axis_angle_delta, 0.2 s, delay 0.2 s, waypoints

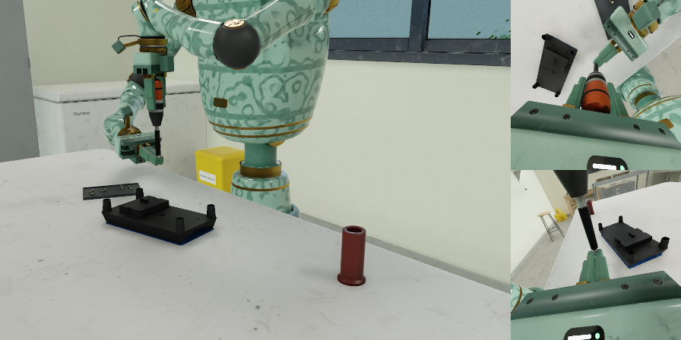R 355 7 105, 1 97 -23, 100 -1 1, 3. L 356 18 246, 0 0 -100, -86 -50 0, 37. Base. Camera 968 1070 395, -64 -72 -25, -75 66 0

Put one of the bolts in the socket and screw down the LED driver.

right position: 0.1 0.0 0.5; rotation: 0.99 0.14 -0.05 0.4; gripper: 0.0
left position: -0.1 0.1 -0.3; rotation: -0.02 1.00 -0.05 0.3; gripper: 2.7
base: 0.0 0.0 0.0
